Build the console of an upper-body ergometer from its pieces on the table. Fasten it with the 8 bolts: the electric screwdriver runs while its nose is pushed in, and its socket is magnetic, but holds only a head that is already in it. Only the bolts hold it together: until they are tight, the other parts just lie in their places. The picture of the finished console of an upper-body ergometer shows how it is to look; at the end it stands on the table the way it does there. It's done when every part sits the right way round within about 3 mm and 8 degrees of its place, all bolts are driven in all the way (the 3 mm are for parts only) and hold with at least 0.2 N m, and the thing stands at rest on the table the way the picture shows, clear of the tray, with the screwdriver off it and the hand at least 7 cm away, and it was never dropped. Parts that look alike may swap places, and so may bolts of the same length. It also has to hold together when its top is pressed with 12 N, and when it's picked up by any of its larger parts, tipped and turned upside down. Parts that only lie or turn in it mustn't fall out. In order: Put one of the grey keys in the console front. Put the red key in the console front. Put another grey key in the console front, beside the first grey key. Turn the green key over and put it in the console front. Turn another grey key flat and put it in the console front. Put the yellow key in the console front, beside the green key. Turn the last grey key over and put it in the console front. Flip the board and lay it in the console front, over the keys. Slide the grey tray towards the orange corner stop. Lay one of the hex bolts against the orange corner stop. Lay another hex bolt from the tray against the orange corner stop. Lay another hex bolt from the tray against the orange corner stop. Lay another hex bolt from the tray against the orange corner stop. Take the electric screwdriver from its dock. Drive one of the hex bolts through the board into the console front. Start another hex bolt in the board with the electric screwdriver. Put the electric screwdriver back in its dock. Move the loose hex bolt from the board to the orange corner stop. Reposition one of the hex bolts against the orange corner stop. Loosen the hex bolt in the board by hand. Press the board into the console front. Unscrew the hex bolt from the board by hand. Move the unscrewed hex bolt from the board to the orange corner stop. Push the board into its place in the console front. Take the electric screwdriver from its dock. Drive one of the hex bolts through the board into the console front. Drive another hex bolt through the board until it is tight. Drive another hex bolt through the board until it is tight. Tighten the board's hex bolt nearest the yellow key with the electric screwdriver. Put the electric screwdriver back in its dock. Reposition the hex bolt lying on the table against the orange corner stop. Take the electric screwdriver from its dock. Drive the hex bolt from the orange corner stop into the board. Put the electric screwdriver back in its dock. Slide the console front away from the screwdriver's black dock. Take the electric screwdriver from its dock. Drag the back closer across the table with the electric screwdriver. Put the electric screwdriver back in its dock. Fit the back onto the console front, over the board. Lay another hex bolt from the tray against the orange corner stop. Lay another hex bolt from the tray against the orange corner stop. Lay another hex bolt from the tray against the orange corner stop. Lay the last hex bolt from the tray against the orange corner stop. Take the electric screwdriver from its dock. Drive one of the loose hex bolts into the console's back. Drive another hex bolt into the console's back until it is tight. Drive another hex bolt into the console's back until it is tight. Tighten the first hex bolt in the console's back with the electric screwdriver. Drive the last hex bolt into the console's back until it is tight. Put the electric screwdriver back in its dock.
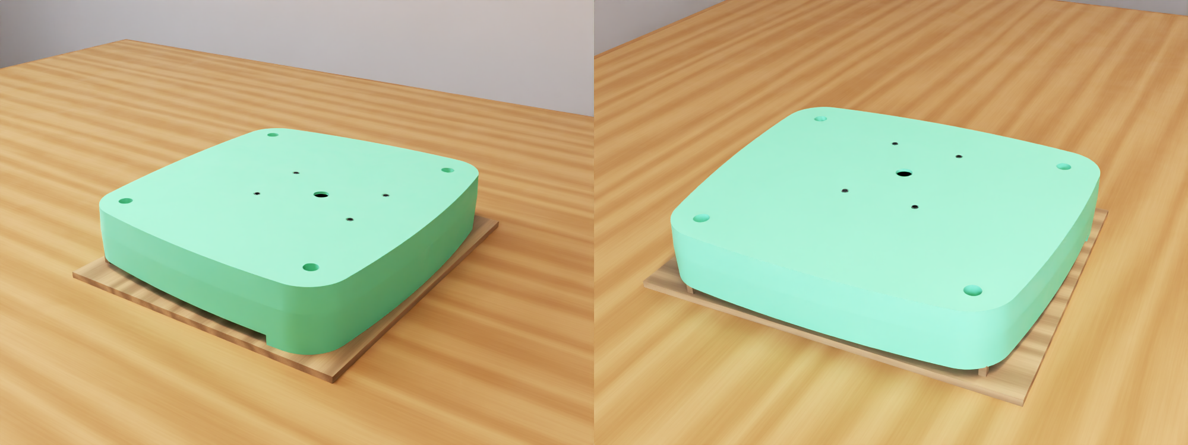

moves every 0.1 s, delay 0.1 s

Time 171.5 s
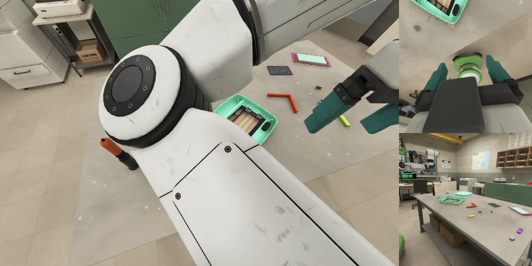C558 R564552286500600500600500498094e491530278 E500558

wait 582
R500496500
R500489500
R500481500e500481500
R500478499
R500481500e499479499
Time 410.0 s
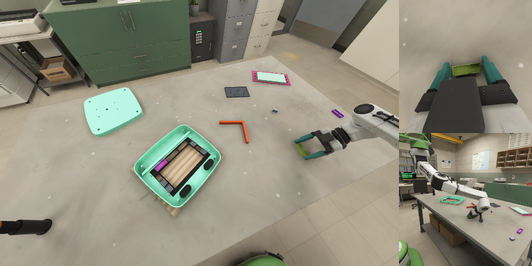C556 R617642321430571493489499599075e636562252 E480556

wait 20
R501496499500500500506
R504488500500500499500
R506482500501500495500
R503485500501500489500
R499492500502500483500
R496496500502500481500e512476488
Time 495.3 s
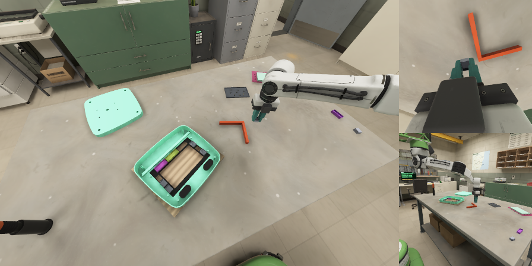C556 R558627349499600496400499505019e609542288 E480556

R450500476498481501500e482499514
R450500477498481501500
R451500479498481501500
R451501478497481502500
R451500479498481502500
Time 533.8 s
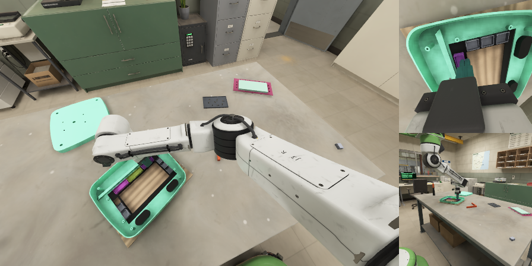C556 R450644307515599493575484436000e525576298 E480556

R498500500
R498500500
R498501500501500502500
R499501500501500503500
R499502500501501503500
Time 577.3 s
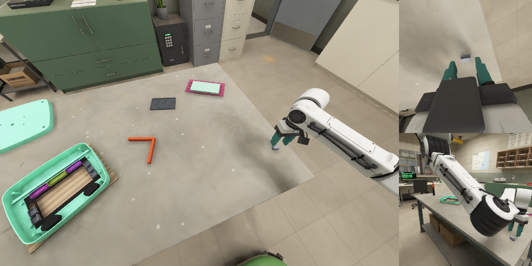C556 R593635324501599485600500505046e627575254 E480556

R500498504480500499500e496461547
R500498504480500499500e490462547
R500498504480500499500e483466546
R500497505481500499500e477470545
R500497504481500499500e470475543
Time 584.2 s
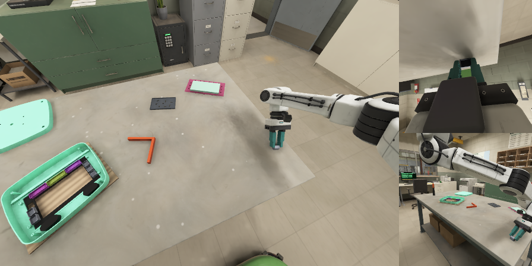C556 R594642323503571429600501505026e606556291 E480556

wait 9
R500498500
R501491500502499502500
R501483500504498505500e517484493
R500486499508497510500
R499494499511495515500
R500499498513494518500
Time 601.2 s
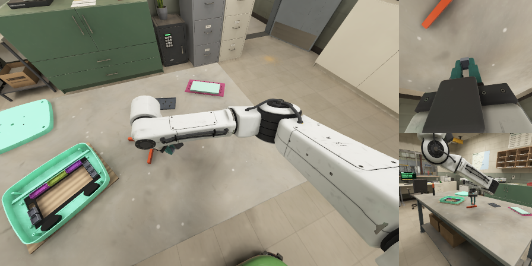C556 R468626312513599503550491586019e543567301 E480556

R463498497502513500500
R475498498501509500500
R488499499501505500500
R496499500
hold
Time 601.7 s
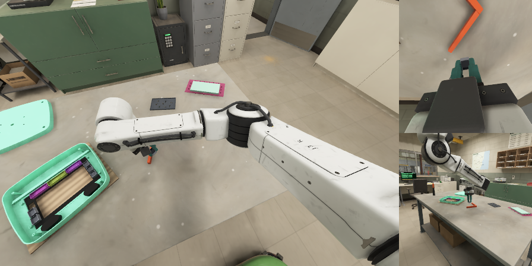C556 R454626311514599503565488575019e531567299 E480556

hold
hold
B500501500
B500506500
B499512500
B498518499
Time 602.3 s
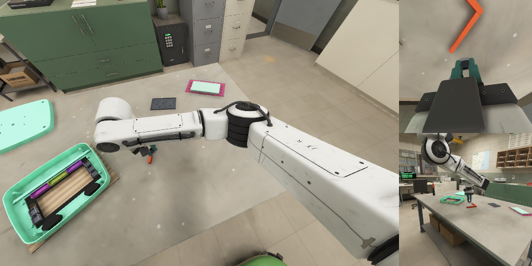C556 R452626310514599503565488575019e529567298 E480556

B498524499
B498530500
B498535500
B497540499
R500500500 B496545499
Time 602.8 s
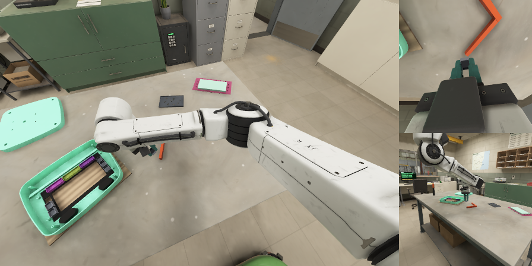C556 R447624308514599504564488576019e525565297 E480556

B496549499
B496553499
B496555499
B496557500
B496558500
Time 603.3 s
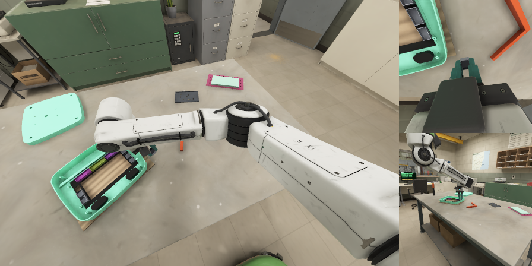C556 R443628308514599504563488577019e518568297 E480556

B495559499
B495559499
B496559499
B496557499
B496554499
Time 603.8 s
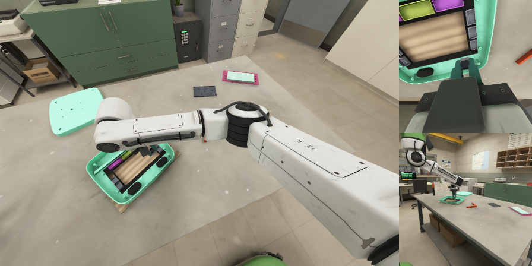C556 R448628313514599504564488576019e526568302 E480556

B496552499
B496548499
B497544500
B497540500
B497535499
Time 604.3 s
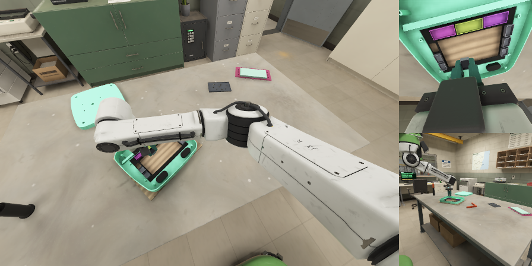C556 R447629313514599504564488576019e523570301 E480556

B498529499
B499522500
B499517500
B499511500
hold
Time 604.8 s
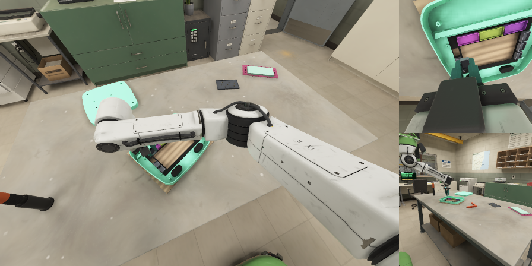C556 R448628313514599503565488575019e526569301 E480556

hold
hold
hold
hold
hold
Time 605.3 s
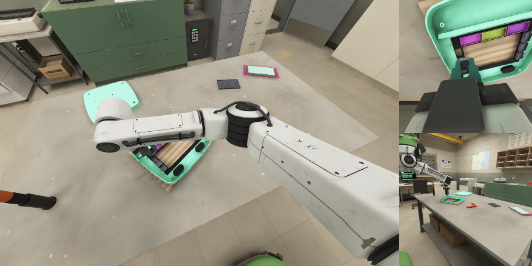C556 R453631314514599503565488575019e530571302 E480556

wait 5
R500501499
R497509496
R494518492500499500500
R494523492
R497521495
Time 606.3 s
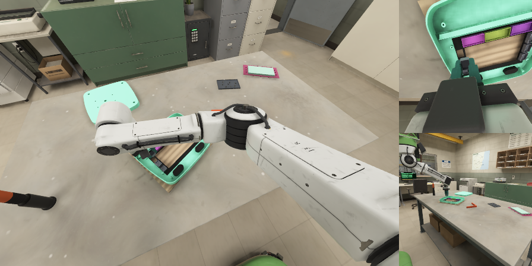C556 R452634312514599503564488576019e529573301 E480556

R500513499
R500505499
hold
hold
hold
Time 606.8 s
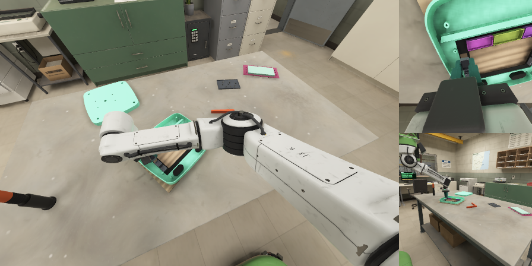C556 R451640311514599503564488576019e528576299 E480556

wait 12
R500501500
R500503500500500499500
R500505500
R500505501501499499500
R500505501501499499500
R500505501
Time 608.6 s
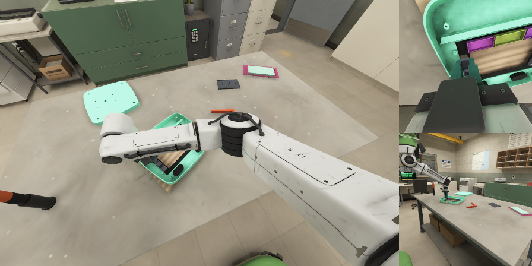C556 R451642311515599504563487576019e527576298 E480556

R500504500500500499500
R500503500
R500502500
R501502500
R501503500
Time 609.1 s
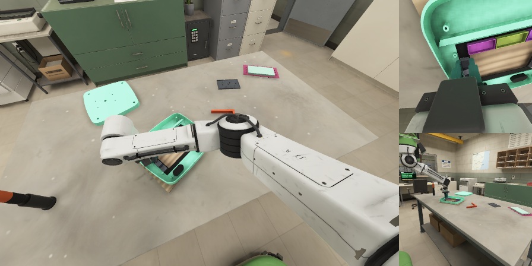C556 R451644312516599504563486576019e526577298 E480556

R500503500
R500500500
hold
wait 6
R499500500
R498500500
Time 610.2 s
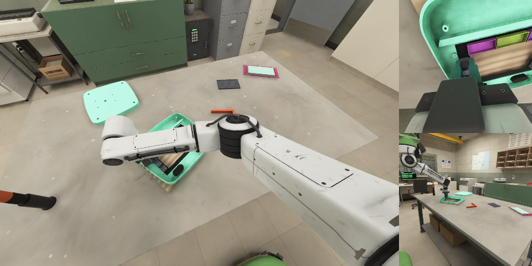C556 R451645312516599504563486576019e526577297 E480556

R497499500
R496499500
R496500500500500501500
R496500499500500503500
R498501500499500504500
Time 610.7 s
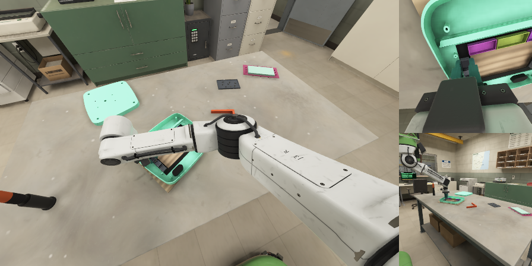C556 R450645312516599504563486576019e525577297 E480556

R499501500499500505500
R499501500499500505500
R500501500499500505500
R500501500499500505500
R500502500499500505500
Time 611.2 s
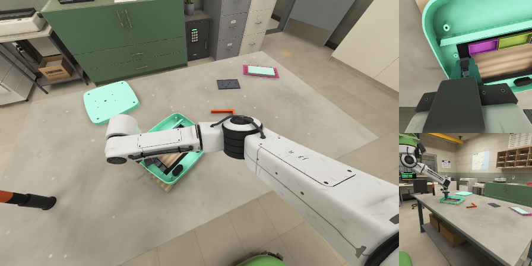C556 R450645312508600502564493576019e530579298 E480556

R500502500499500505500
R500501500499500505500
R501501500499500504500
R501501500499500504500
hold
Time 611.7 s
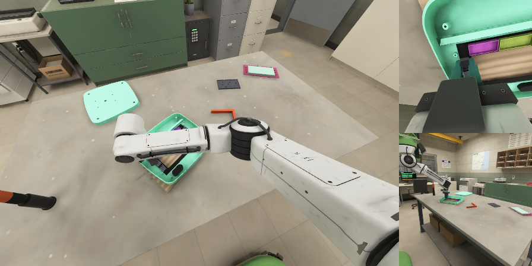C556 R450646312500600501565500576019e535582298 E480556

hold
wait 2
R500501500500500500515
R500501500500500500506
hold
hold
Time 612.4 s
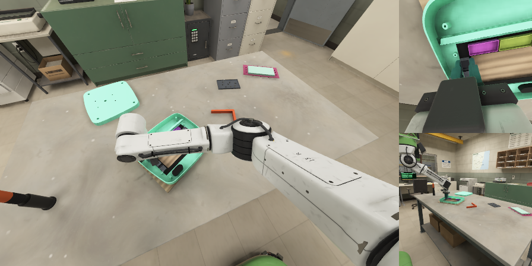C556 R450646312499600500565500576024e535582298 E480556

hold
hold
hold
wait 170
R501495500
R500485500
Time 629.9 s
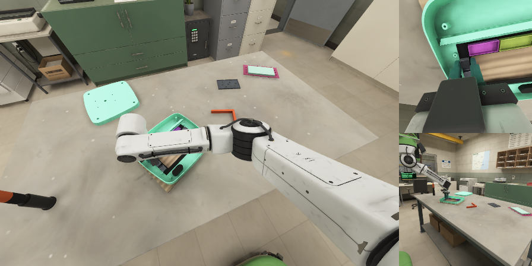C556 R450646312499600500565500576025e535582297 E480556

R503475503500499500509
R512468508500497499500e511486512
R522468515500496500500
R531475522500494500500
R537484527499493500500e533490510
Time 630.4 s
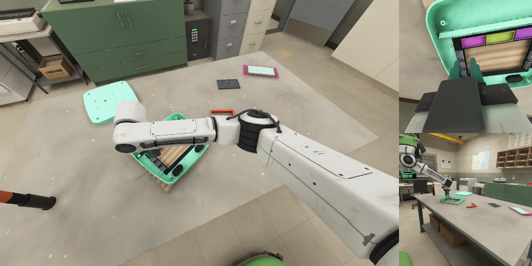C556 R455633315499600501562500579025e540577302 E480556

R539488530499492499500
R538491530500492499500
R539495529500492500500
R540497530500492500500e532493504
R540498531500492500500
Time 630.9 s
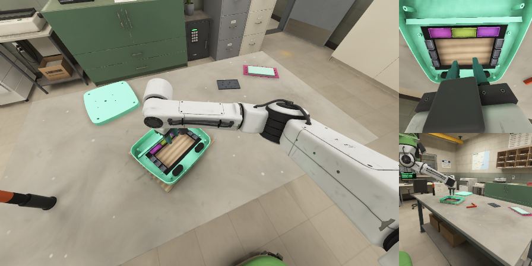C556 R477628331499600500549500587034e561573305 E480556

R539499531500492500500
R539500531500492500500
R539500532500492499500e523490501
R539500532500492499500
R540499532500493500500
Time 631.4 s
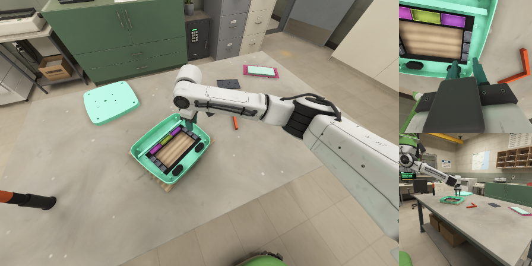C556 R497627347500600500536500593034e574568306 E480556

R541500532500493500500
R540500531500492500500e518490500
R539500529500492500500
R536499526500493500500
R527499519500495500500
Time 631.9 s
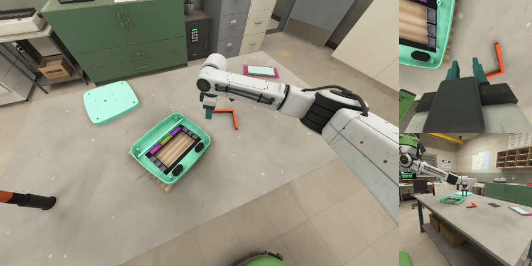C556 R518627363499600500523500597034e583564305 E480556

R517499513501497500500
R508499506
hold
hold
hold
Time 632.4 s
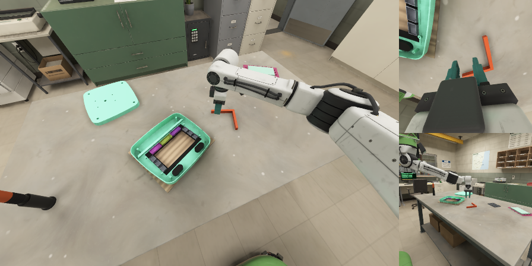C556 R525627367499600500519500598034e584564305 E480556

hold
B501498500
B503494500
B505487501
B507481501
B510475501
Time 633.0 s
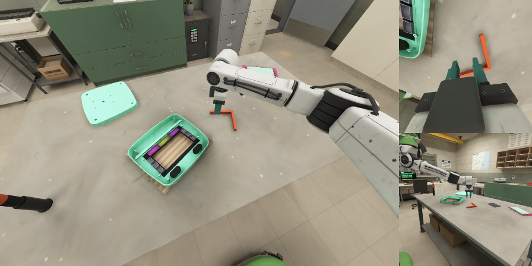C556 R522624369499600500518500598034e582561306 E480556

B512469501
B514463502
B517457502
B519452502
B520448502
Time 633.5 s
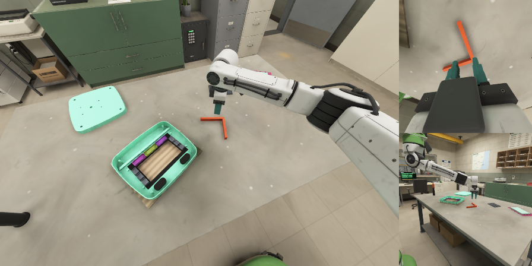C556 R522625368499600500517500599034e580561304 E480556

B522444502
B524441502
B525438502
B525435502
B526434503
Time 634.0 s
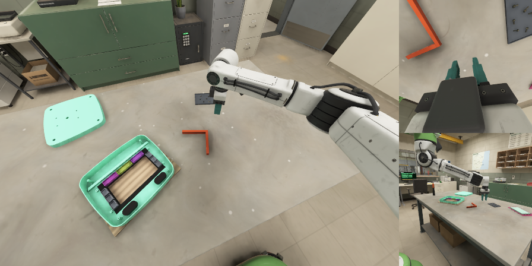C556 R527624371499600500519500598034e587560309 E480556

B526433503
B526432503
B527433502
B526434502
R500500500 B525436503
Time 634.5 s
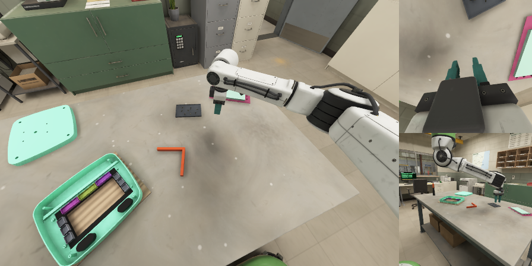C556 R528620374499600500518500598034e589556312 E480556

B525438503
B524440502
B522444502
B520448502
B518453502
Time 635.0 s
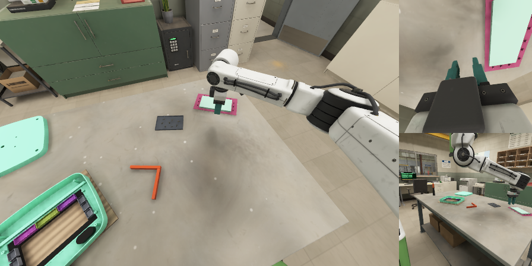C556 R524628373499600500518500598034e584564311 E480556

B517458502
B515463501
B512468501
B510474501
B508481501
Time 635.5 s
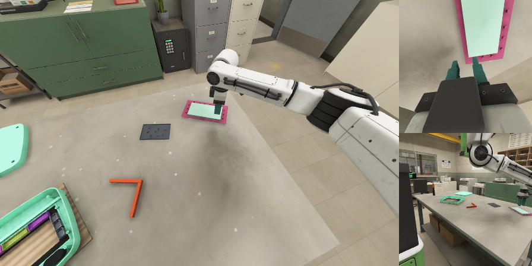C556 R525624367499600500518500598034e585560305 E480556

B505487500
hold
hold
hold
hold
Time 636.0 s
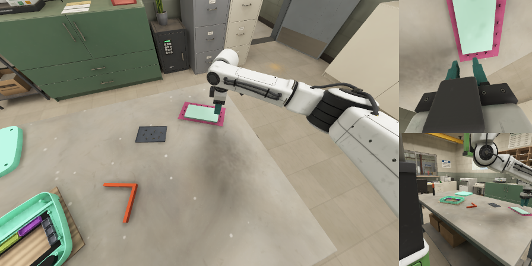C556 R521623366499600500518500598034e581560304 E480556

hold
hold
hold
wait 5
R504502500500501500500
R510506501500502500500
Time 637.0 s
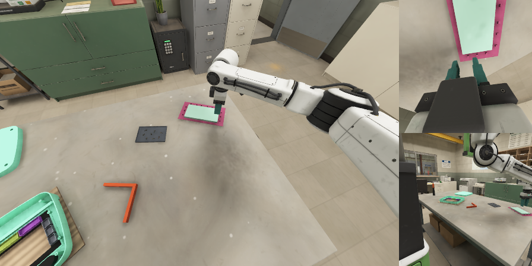C556 R521623366499600500519500598034e581560304 E480556

R515510501500502500500
R517514502500502500500
R513515501500502500500
R507514500
R502509500
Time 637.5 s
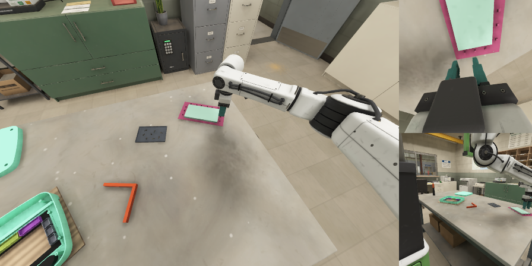C556 R528629367499600500522500598034e584563302 E480556

hold
hold
hold
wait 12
R499504499500500500481
R499513499
